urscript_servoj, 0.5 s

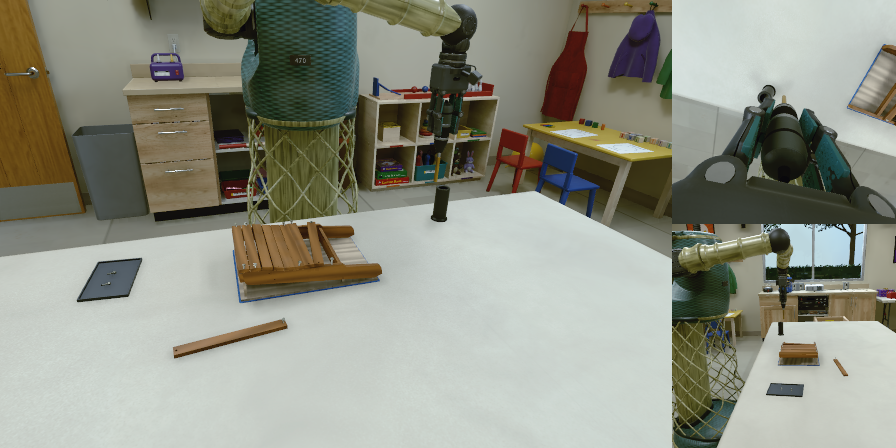R joints 101 -10 80 101 99 77 -86, 445 361 282, -1 -1 -100, 25 -97 0, 35. Torso joints 742. Base. Camera 1463 5 517, -89 8 -45, 8 100 2
servoj([1.7646, -0.1822, 1.3992, 1.7584, 1.7335, 1.3404, -1.4928])
rq_move(175)
set_torso([0.742])
set_base([0.000, 0.000, 0.0000])

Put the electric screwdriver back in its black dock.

servoj([1.7489, -0.2803, 1.3847, 1.7158, 1.7207, 1.3204, -1.3933])
rq_move(198)
set_base([0.000, 0.000, -0.0001])
